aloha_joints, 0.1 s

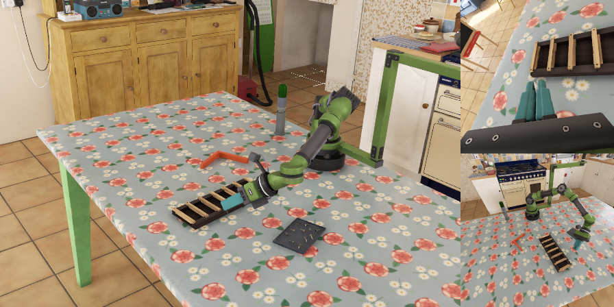R joints -55 63 -40 66 -40 66 -77, 561 173 90, 49 -63 -60, -87 -40 -30, 6. Camera 1245 1129 814, -53 -73 -43, -82 58 2
[-0.963, 1.102, -0.702, 1.153, -0.701, 1.152, -1.336, 0.07]

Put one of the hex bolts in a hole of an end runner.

[-0.943, 1.223, -0.766, 1.092, -0.808, 1.144, -1.384, 0.00]
